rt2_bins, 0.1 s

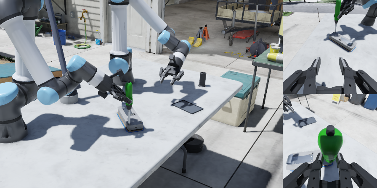R 460 -81 168, 56 55 -62, 70 -71 1, 31. L 472 270 151, 12 -87 -47, -99 -13 0, 50. Camera 1243 -1134 758, -51 76 -40, 83 56 2

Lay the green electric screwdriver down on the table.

0 128 128 129 128 128 128 190 128 128 128 128 128 128 104
